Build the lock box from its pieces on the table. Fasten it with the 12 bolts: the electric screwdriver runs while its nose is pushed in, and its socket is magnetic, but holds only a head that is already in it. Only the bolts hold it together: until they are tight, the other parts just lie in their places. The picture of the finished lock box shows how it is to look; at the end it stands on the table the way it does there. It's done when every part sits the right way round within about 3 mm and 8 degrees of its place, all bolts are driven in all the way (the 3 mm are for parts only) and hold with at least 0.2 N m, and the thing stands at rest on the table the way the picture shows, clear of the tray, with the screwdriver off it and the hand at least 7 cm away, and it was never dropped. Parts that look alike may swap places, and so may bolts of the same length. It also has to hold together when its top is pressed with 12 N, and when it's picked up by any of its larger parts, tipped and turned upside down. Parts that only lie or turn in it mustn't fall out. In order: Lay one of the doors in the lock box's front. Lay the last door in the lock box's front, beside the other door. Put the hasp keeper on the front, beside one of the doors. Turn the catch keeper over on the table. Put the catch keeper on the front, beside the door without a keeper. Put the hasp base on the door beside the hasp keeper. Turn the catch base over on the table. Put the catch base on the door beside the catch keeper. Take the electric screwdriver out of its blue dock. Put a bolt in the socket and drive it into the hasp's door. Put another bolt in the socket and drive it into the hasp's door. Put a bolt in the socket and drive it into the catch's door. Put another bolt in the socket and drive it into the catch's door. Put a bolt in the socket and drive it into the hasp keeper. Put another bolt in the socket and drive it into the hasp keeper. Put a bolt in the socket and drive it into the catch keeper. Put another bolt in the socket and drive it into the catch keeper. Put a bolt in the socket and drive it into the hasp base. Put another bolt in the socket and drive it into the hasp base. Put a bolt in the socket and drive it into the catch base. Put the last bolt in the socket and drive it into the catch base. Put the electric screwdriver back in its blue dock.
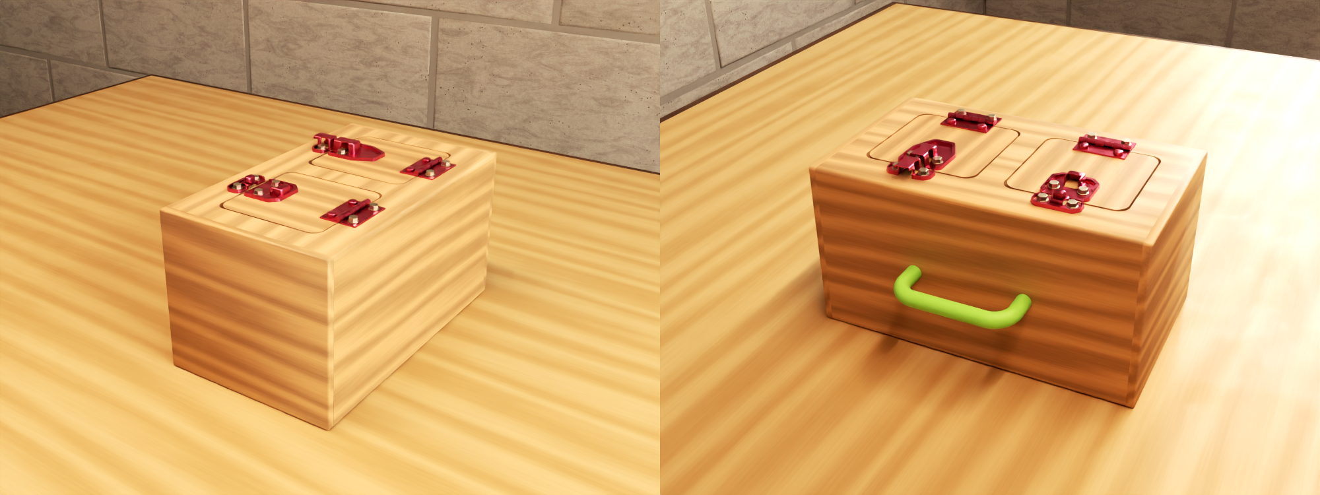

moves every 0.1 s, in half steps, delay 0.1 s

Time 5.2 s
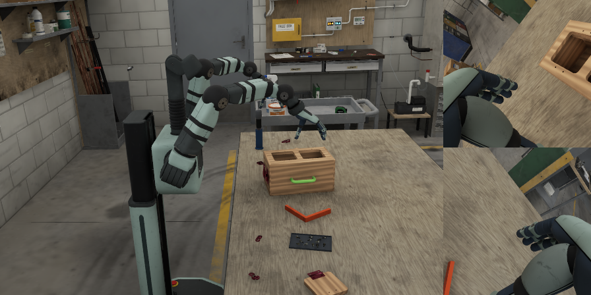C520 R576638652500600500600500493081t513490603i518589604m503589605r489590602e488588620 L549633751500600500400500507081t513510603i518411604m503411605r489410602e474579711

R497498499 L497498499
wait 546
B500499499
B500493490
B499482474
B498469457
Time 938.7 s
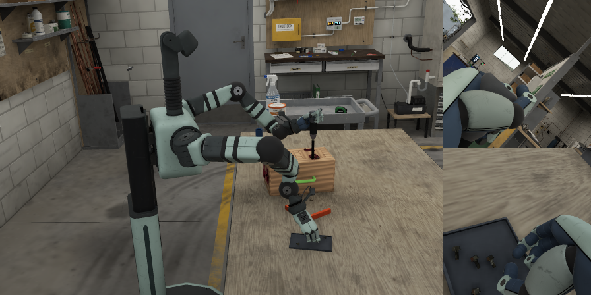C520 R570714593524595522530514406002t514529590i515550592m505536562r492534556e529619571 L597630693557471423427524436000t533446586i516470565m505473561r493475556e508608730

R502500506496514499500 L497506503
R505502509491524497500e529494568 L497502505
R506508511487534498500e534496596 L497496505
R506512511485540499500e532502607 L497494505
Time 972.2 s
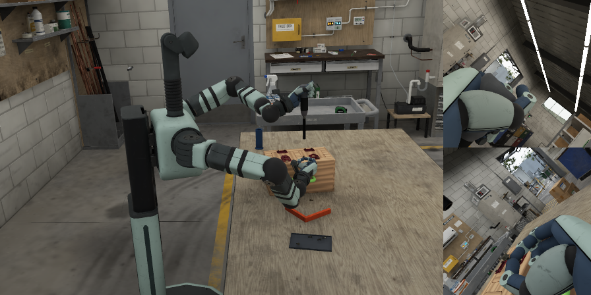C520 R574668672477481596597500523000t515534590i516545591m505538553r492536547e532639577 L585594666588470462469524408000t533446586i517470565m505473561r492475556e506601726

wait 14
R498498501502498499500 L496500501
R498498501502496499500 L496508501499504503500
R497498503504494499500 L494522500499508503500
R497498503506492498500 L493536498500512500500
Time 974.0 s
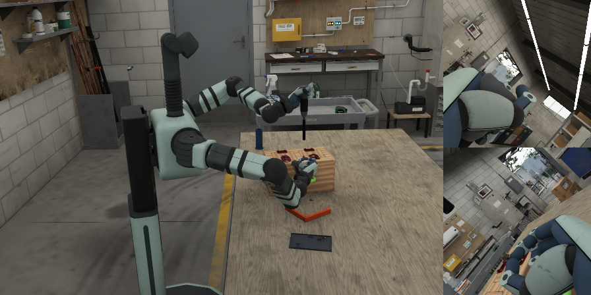C520 R574668672475480595597499526000t515534590i516545591m505538553r492536547e532640578 L584596666587470460466523409000t533446586i517470565m505473561r492475556e506602726

R499500503506490500500 L491546497500516500500
R499498503509486501500 L492552494500518500500
R497500503511486501500 L492550496501516502500r502488485
R497498503510488499500 L495538497501510502500
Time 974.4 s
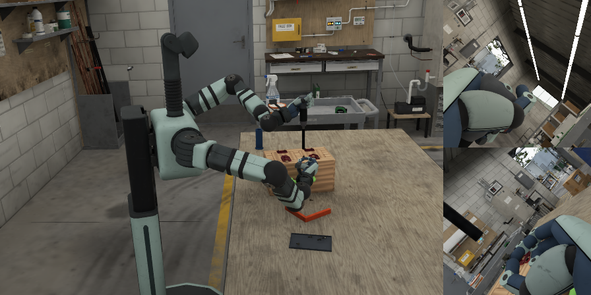C520 R574668672466474590594498534000t515534590i516545591m505538553r492536547e533645581 L583607665581470450456523413000t533446586i517470565m505473561r493475556e505598725

R497498503506490500500 L496524499500506500500
R496498501504492501500 L496512501
R496498501
R496496501502498499500 L496500501
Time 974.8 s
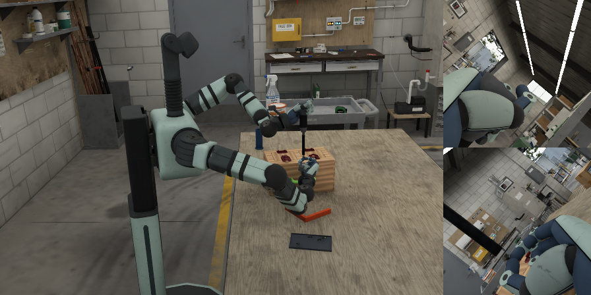C520 R573668672461471587592496539000t515534590i516545591m505538553r492536547e533647583 L583611664580469448454524415000t533446586i517470564m505473561r493475556e505597723

Lr501488485
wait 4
Lm500489484
hold
hold
Li500493478
hold
hold
hold
R496496501502500499500
R498496501509498497500
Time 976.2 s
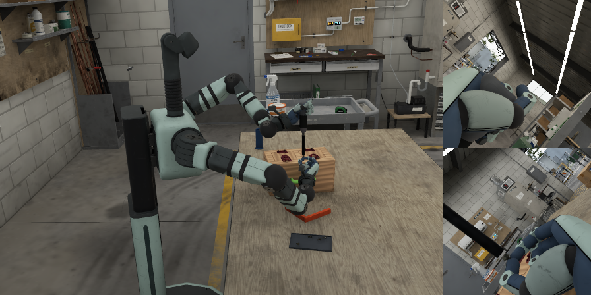C520 R573668672461470587592496540000t515534590i516545591m505538553r492536547e533648583 L583611664580469448454523415000t533446586i516470565m504473561r493475556e505598723

R498496501515498495500
R496496501517498494500
R496494499515498495500 Lr500489485
hold
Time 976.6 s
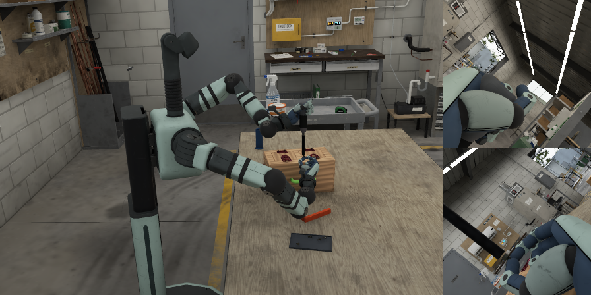C520 R573667672459464584591490540000t515534590i516545591m505538553r492536547e532654586 L583611664580469448454523415000t533446586i516470565m504473561r493475556e505598723

R496494499
Li501493478
R498496501
R499496503
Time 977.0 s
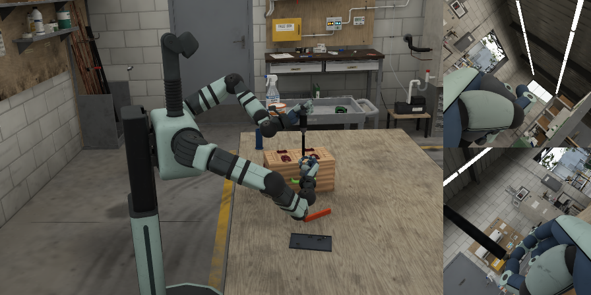C520 R573666672458461582591487540000t515534590i516545591m505538553r492536547e532656587 L583611664580469448454523415000t533446586i516470565m504473561r492475556e505598723

hold
R497496503 Lr501488486
R497498503t501506496
R497498505497500499500 L496496501501500502500t495490494
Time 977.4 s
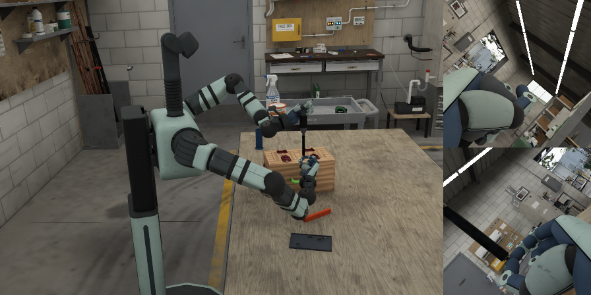C520 R573666672458461582591487540000t515534590i516545591m505538553r492536547e532655588 L583611664580469448454524415000t533446586i516470564m504473561r492475556e505597723

R497498505494500500500
R497498503490500501500
R496498501486500503500
R496498499484500503500
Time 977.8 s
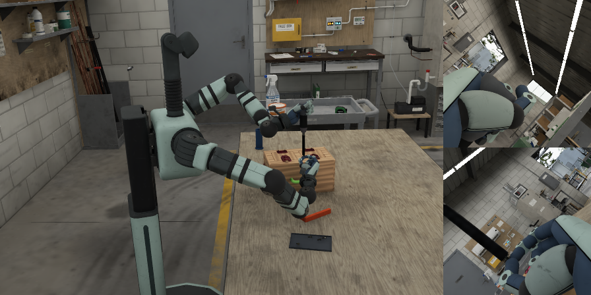C520 R574666673458464583591489541000t516534590i516545591m505538553r492536547e533653587 L583611664580470448454524415000t532446586i516470564m504473561r492475556e505597723

R495498497482500504500i501494496 Lt496490494m501489484
R495498497480500503500
R495498497484500501500t500507496
R497498497492500501500
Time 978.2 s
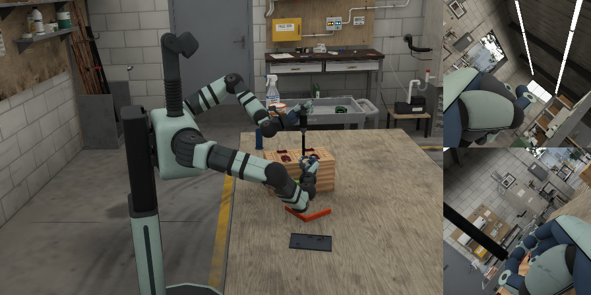C520 R573666672459474587591497542000t516534590i516545591m505538553r492536547e533644582 L583611664580470448454524415000t532446586i516470564m505473561r492475556e505597723

R497498499
L497498503r502488486
hold
R496496501
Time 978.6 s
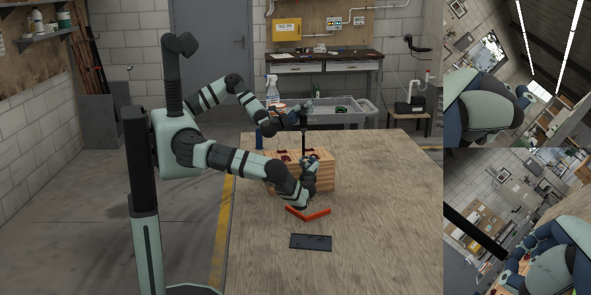C520 R573666672459477588591499542000t516534590i516545591m505538553r492536547e533642581 L583611664580469448454523415000t532446586i517470564m505473561r493475556e505597723

hold
hold
hold
hold
hold
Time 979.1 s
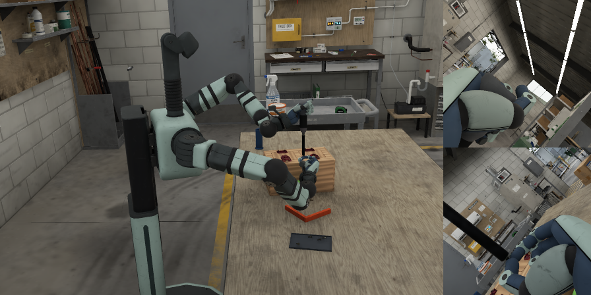C520 R573666672459477588591499542000t516534590i516545591m505538553r492536547e533642581 L583611664580470448454523415000t532446586i517470564m505473561r493474556e505598723

hold
hold
Lr501488486
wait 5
Rt499507496 Lr501489485
hold
Rt500507496 Lt497490494
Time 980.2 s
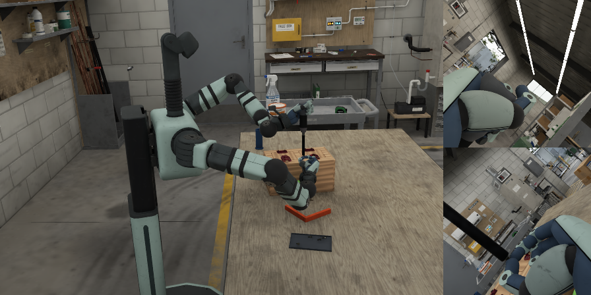C520 R573666672459477588591499542000t515534590i516545591m505538553r492536547e533642581 L583611664580470448454523415000t532446586i517470564m505473561r493474556e505598723

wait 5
Lt495490494
Lm500489484
Lr500489485
hold
Li500493478
hold
hold
hold
hold
Lr501488486
L496498501503500501500
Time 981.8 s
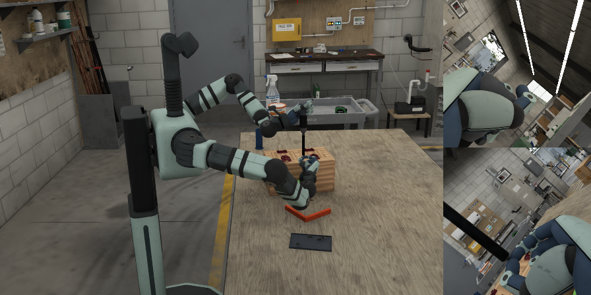C520 R573666672459477588591499542000t515534590i516545591m505538553r492536547e533642581 L583611664580469448454523415000t533446586i516470564m504473561r492475556e505598723

hold
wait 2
Li501493478
hold
hold
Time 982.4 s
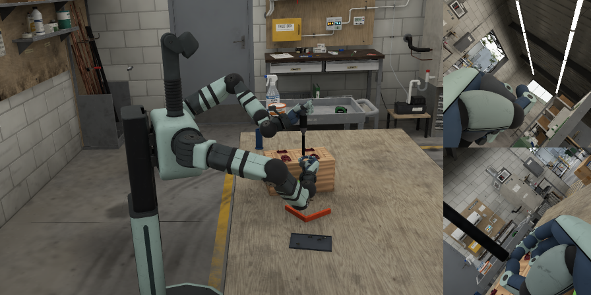C520 R573666672459477588591499542000t515534590i516545591m505538553r492536547e533642581 L583611664580470448454524415000t533446586i517470564m504473561r492475556e505597723

hold
hold
hold
Lr502488486
hold
hold
hold
hold
hold
hold
hold
hold
Lr501489485
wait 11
Lm501489483
hold
hold
hold
Li500493478r500489485
hold
hold
hold
hold
hold
hold
Lr501488486
hold
hold
hold
hold
Lm500489484
Li501493478
hold
hold
hold
Rt501507496
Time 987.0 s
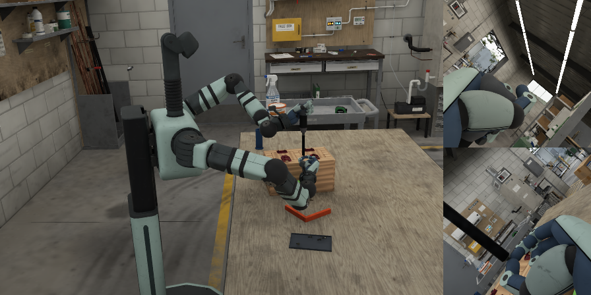C520 R573666672459477588591499542000t515534590i516545591m505538553r492536547e533642581 L583611664580470448454524415000t533446586i517470564m505473561r493474556e505597723

hold
hold
hold
hold
Lr502488486
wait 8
Lr501489485
hold
hold
hold
hold
hold
Li500493478
hold
hold
Rt501505498i501496498
Rt500501499i500499499
Rt500499500i500501500
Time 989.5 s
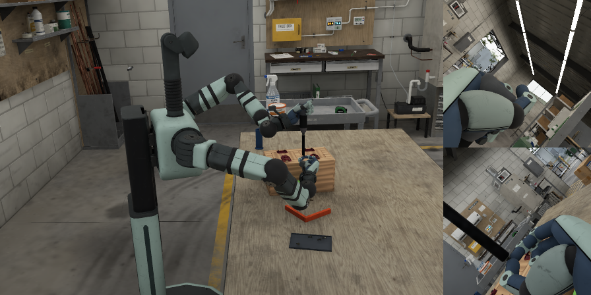C520 R573666672459477588591499542000t515534590i516545591m505538553r492536547e533642581 L583611664580470448454524415000t533446586i516470564m505473561r493475556e505597723

hold
Rt500499500i500501500
Rt500498500i500502500
Rt500496500i499505500 Lr500489485
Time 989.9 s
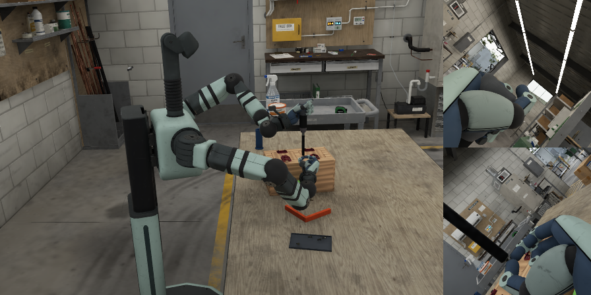C520 R573666672459477588591499542000t515532590i516546591m505538553r492536547e533642581 L583611664580470448454524415000t533446586i516470564m504473561r493475556e505597723

Rt500494500i499506500m500499504r500499504
Rm500500505r500498505
Rm500500506r500498506 Li501493478
Rm500500505r500499505
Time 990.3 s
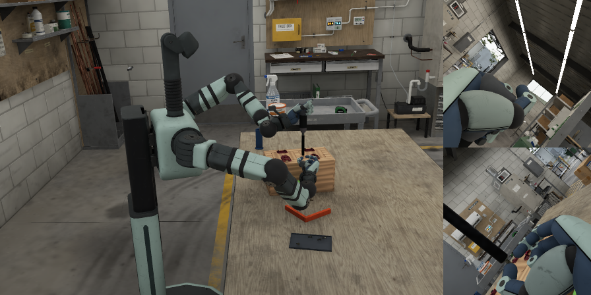C520 R573666672459477588591499542006t515527590i515552591m505537558r492534552e533642581 L583611664580470448454524415000t533446586i516470564m504473561r492475556e505597723

Rm500499504 Lm501489484
Rm500500502 Lr501488486
Rm500500502
R497500499 L496496501500500500500
R497500497 L497494503
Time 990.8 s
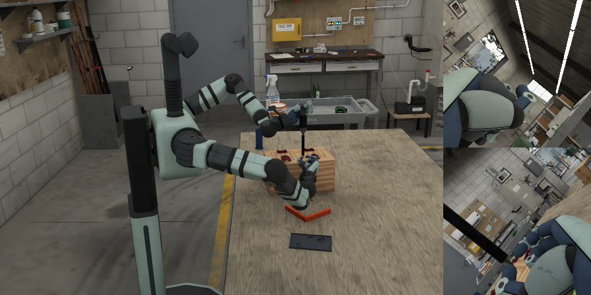C520 R573666672459477588591499542006t515526590i515553591m506537562r492534555e533642581 L583611664580470448454524415000t533446586i517470564m505473561r492475556e505597723

R500502494 L497492503
R502506487497502499500 L496488506
R505510477495504497500t500502500i500498500 L494488513500498500500
R505514465488510496500 L488494527500496500500
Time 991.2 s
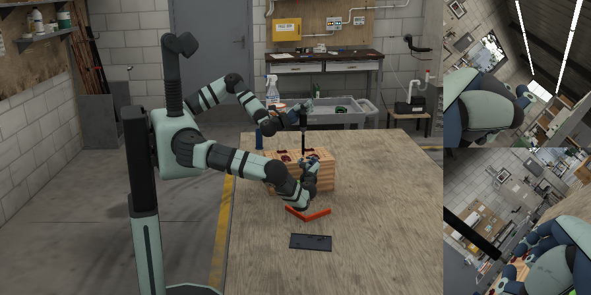C520 R574668669460478589591499541006t515526590i515553591m506537562r492534555e533642579 L583610665580470448454524415000t533446586i517470564m505473561r492475556e504597724

R504520456478518492500t500504499i500496499m500500498r500500499 L484502541500494500500
R499522448466526488500t500507497i501494497m500500497r500500497 L479512558500490500500
R494524443458532487500i501494497 L475520572501488502500
R492524444452538489500t500498501i500502501m499500500r500500499 L475526576501488502500r502488486
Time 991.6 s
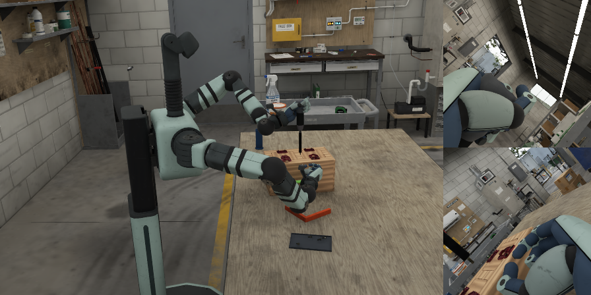C520 R576673659473497596596499527000t515532588i516547590m506537560r492534553e529632569 L580612675583470453459524412000t533446586i517470564m505473561r492475556e501594729

R490526446449540492500m500500502r500500503e463440445 L477528575500488500500
R490526446446540495500m500500502 L477530571500490500500
R492526444447540499500m500500502 L481530561500490500500
R492528444446540503500 L485528549500492500500
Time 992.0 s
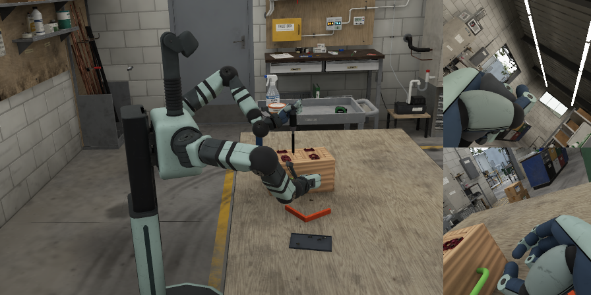C520 R575680647502535594600500498002t515529590i515550591m505536561r492534555e520620558 L576618690586470459466524409000t533446586i517470564m505473561r493475556e499590731

R491528448446540510500 L491520535501494502500
R492530450448540513500 L494514521501496502500r501488486
R492530452448540515500 L495508510m500489484
R495528453451538518500 L497504503
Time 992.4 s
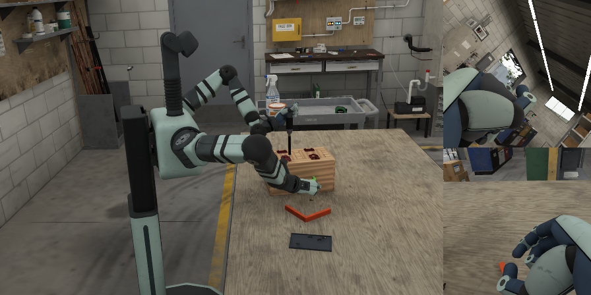C520 R574688635522568570595501469003t515528590i515551591m505536562r492534556e520607562 L574623697588470462469524408000t533446586i517470564m505473561r493475556e499590731

R499526454456538519500
R500528449457540523500
R501530445460546524500
R499536435469552521500
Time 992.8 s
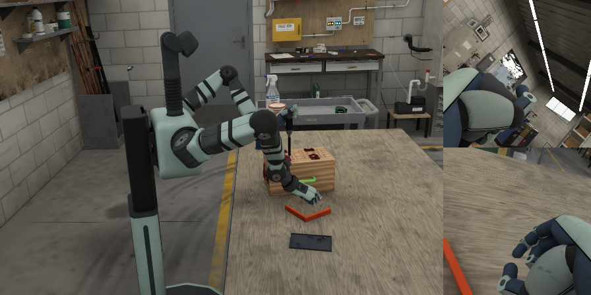C520 R574695622525589537583500444003t515528590i515551591m505536562r492534556e528597585 L575623697588470463469524408000t533446586i517470564m505473561r493474556e499590731

R497542429480556517500
R494550424489558512500
R494554424496556506500
R494550439499546503500
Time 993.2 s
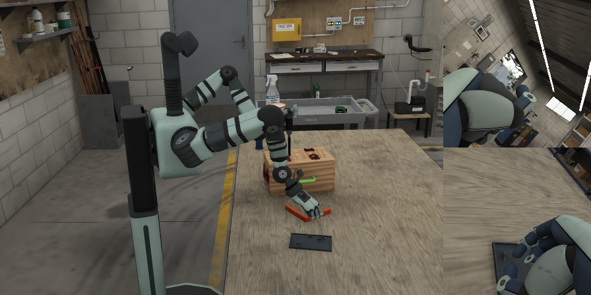C520 R573705606525596516554500416003t515528590i515551591m505536562r492534556e534604594 L574623697588470463469524408000t533446586i517470564m505473561r493474556e499590731

R496542457500534500500
R497530478500520500500
R497516491500510500500 Li500493478
R497506499
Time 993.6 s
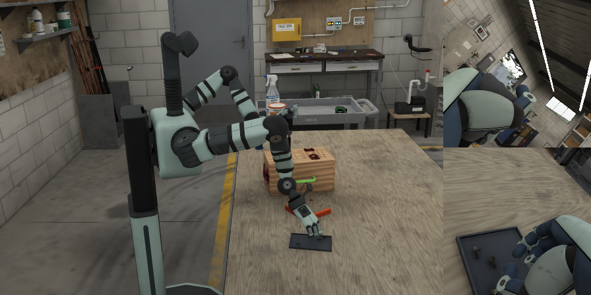C520 R573713598527596510535500407003t515528590i515551591m505536562r492534556e535609595 L575623697588470463469524408000t533446586i517470564m505473561r493474556e499590731

hold
R498498501
hold
Lr500489486
hold
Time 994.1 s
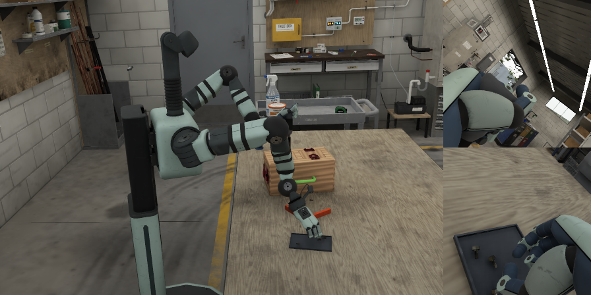C520 R573714598527596510534500406003t515528590i515551591m505536562r492534556e536610595 L574623697588470463469524408000t533446586i516470564m505473561r492475556e499590731

hold
hold
hold
hold
Li501493478
hold
hold
Lr501488486
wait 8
Lr502488486
hold
hold
hold
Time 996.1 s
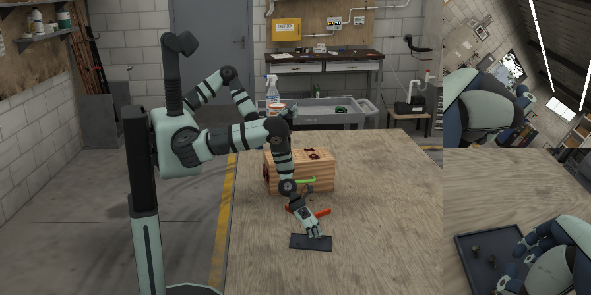C520 R573714598527596510534500406003t515528590i515551591m505536562r492534556e536610595 L574623697588470463469524408000t533446586i517470564m504473561r493474556e499590731

hold
L496500499
L497506499
L497510499
L499506498
L497502499m501489484
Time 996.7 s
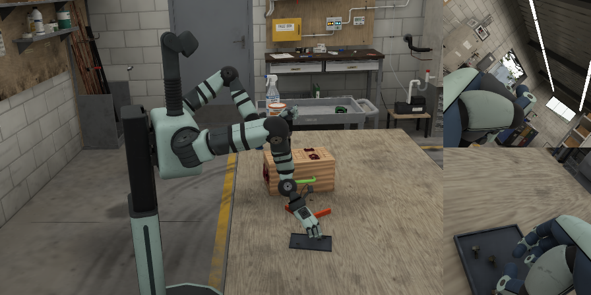C520 R573714598527596510534500406003t515528590i515551591m505536562r492534556e536610595 L575625696588470463469524408000t533446586i517470564m504473561r493474556e500591730

L496500499
hold
Lr501489486
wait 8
L498498501
hold
hold
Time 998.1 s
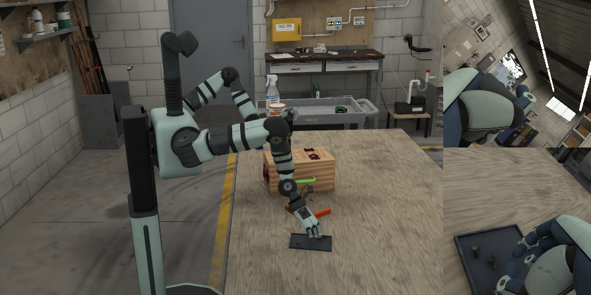C520 R573714598527596510534500406003t515528590i515551591m505536562r492534556e536610595 L575625696588470463469524408000t533446586i516470564m505473561r492474556e500591729

Lm500489484
hold
hold
hold
hold
hold
Li500493478r500489485
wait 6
Lr501488486
hold
L496500501i501493478
L496502501
L498504501
L498502501
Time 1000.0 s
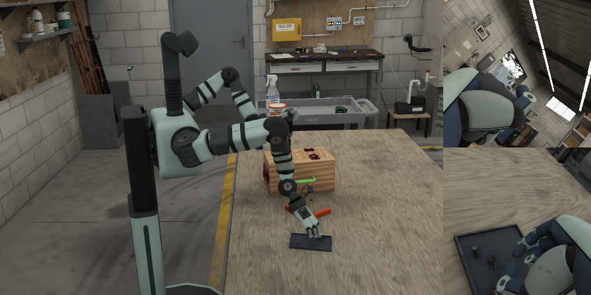C520 R573714598527596510534500406003t515528590i515551591m505536562r492534556e536610595 L574626696588470463469524408000t533446586i516470564m504473561r492475556e501591729

L498502501
hold
L496500501r502488486
hold
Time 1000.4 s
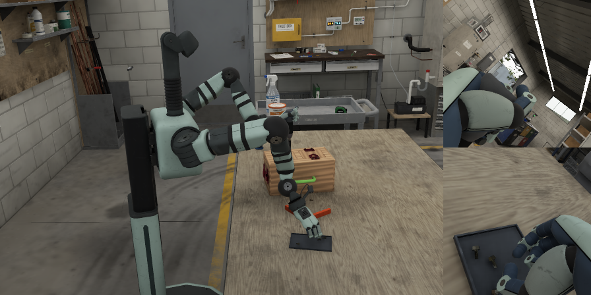C520 R573714598527596510534500406003t515528590i515551591m505536562r492534556e536610595 L575627696588470463469524408000t533446586i516470564m504473561r492475556e501592729

hold
hold
hold
hold
hold
hold
hold
hold
hold
Lr501488486
hold
hold
hold
hold
hold
hold
Lm501489484
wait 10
L496500501
L496502501
L497504499
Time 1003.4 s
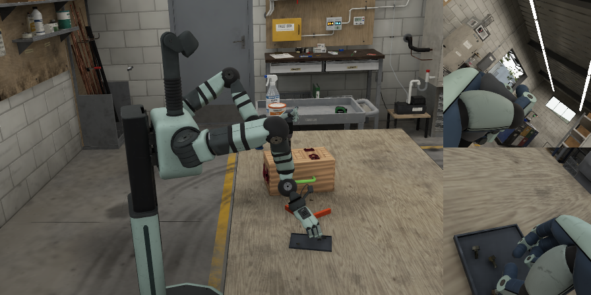C520 R573714598527596510534500406003t515528590i515551591m505536562r492534556e536610595 L575627696588470463469524408000t533446586i517470564m505473561r493474556e501592728

L498504501
L498506501
L498508501498500501500m500489484
L500510500r500489486
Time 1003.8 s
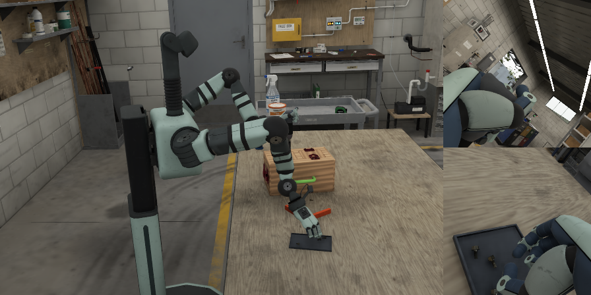C520 R573713597527596510534500406003t515528590i515551591m505536562r492534556e536610595 L575628696588470463469524408000t533446586i517470564m505472561r493474556e501592728

L500510500i500493478
L498510501
hold
L498508501
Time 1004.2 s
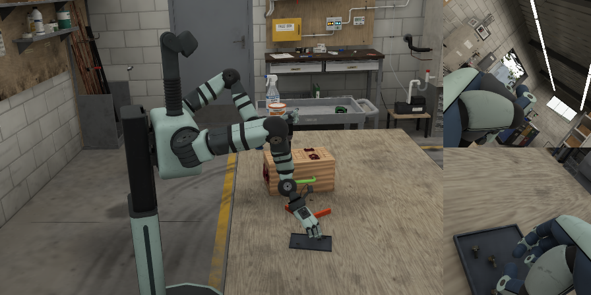C520 R573713598527596510534500406003t515528590i515551591m505536562r492534556e536610595 L575629696588471463469524408000t533446586i516470564m505472561r492474556e502593728

L498508501
hold
Lr501489486
L498508501
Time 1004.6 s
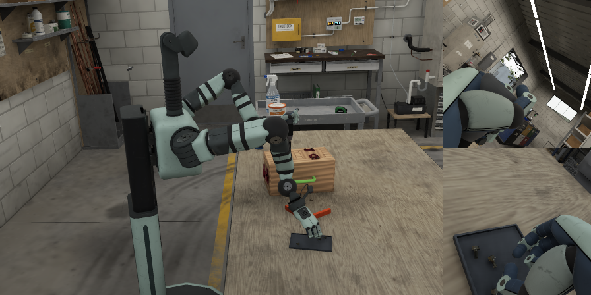C520 R573714598527596510534500406003t515528590i515551591m505536562r492534556e536610595 L575629696588471463469524408000t533446586i516470564m505472561r492474556e502593728

L498510501
hold
hold
Li501493478
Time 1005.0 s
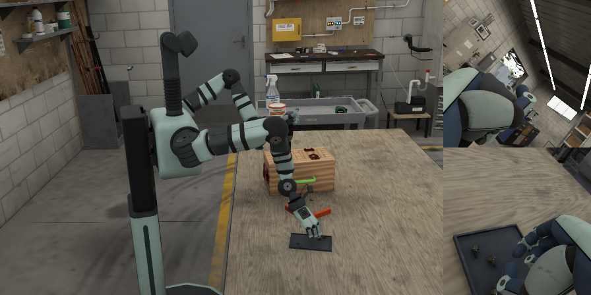C520 R573713598527596510534500406003t515528590i515551591m505536562r492534556e536610595 L575629696588471463469524408000t533446586i516470564m505472561r492474556e502594728

L496508501
hold
L496510501
hold
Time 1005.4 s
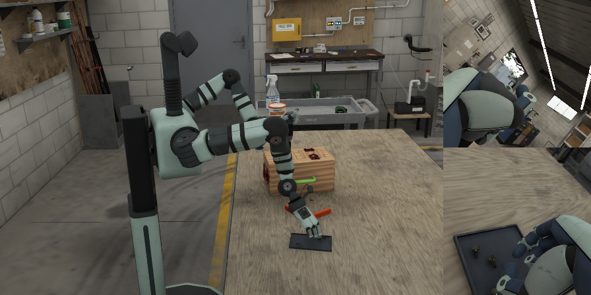C520 R573713598527596510534500406003t515528590i515551591m505536562r492534556e536610595 L575629696588471463469524408000t533446586i517470564m505472561r492474556e502594728

hold
L499498503500500500500
hold
hold
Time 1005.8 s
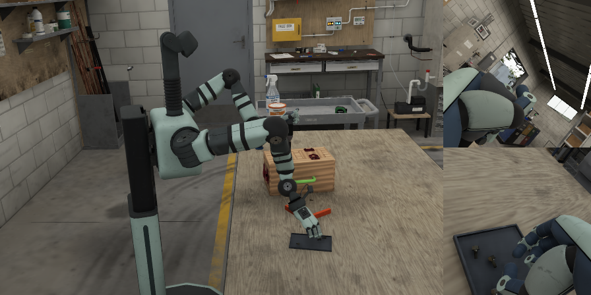C520 R573714597527596510534500406003t515528590i515551591m505536562r492534556e536610595 L575629696588472463469524408000t533446586i517470564m505472561r492474556e502593728

hold
Lr502488486
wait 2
L496502501499500498500
L494502500
L494500500499500496500
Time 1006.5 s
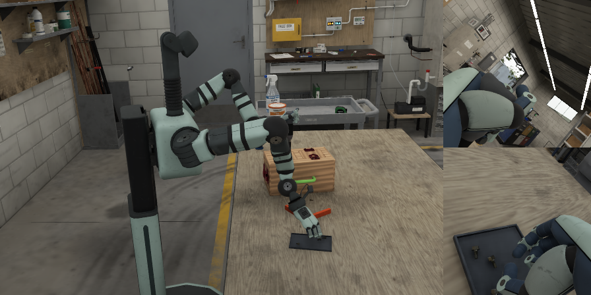C520 R573713598527596510534500406003t515528590i515551591m505536562r492534556e536610595 L575629696588471463469524408000t533446586i517470564m505472561r493474556e502593728

hold
L496498501
L496496501497502499500
L494494502
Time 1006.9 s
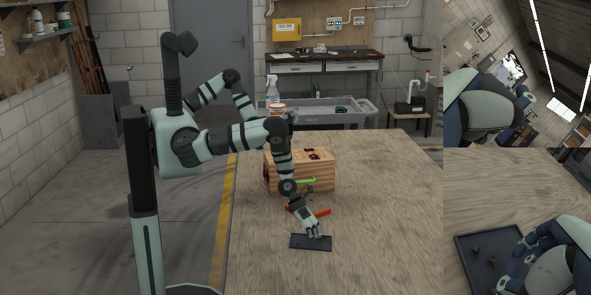C520 R573714598527596510534500406003t515528590i515551591m505536562r492534556e536610595 L575628696588470463469524408000t533446586i517470564m505472561r493474556e502593728

Lr501489485
L496492499
hold
hold
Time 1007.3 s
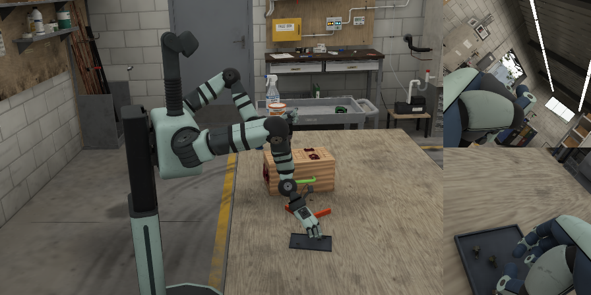C520 R573714598527596510534500406003t515528590i515551591m505536562r492534556e536610595 L574628696587469462469524408000t533446586i517470564m504472561r493474556e501592728

hold
hold
hold
hold
hold
